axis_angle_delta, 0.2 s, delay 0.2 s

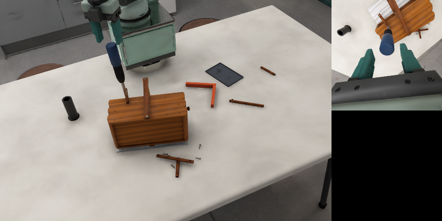R 390 -210 414, 2 2 -100, 66 75 3, 55. Camera 1240 -337 920, -67 22 -70, 39 92 -8

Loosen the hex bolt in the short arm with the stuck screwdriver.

position: 0.0 0.1 -3.3; rotation: 0.54 -0.45 -0.71 2.2
